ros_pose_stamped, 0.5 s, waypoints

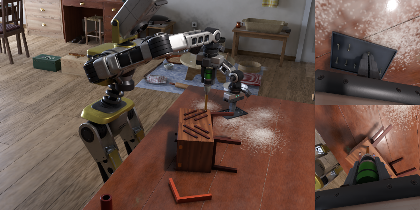R 410 115 303, 0 0 -100, 100 0 0, 37. L 432 454 16, 0 0 -100, -43 -90 0, 2. Base. Camera 987 -1352 885, -45 79 -41, 86 50 2
right_pose: {position: {x: 0.4102, y: 0.1145, z: 0.3026}, orientation: {x: 0.705, y: 0.709, z: 0.002, w: 0.000}}
right_gripper: {position: 0.0366}
left_pose: {position: {x: 0.4321, y: 0.4544, z: 0.0162}, orientation: {x: 0.975, y: -0.221, z: 0.000, w: 0.002}}
left_gripper: {position: 0.0015}
base: {forward: 0.0000, left: 0.0000, turn_left: 0.000}

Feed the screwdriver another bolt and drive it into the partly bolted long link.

right_pose: {position: {x: 0.4110, y: 0.1144, z: 0.3118}, orientation: {x: 0.685, y: 0.728, z: 0.001, w: 0.000}}
right_gripper: {position: 0.0000}
left_pose: {position: {x: 0.4320, y: 0.4545, z: 0.0165}, orientation: {x: 0.975, y: -0.221, z: -0.002, w: 0.002}}
left_gripper: {position: 0.0000}
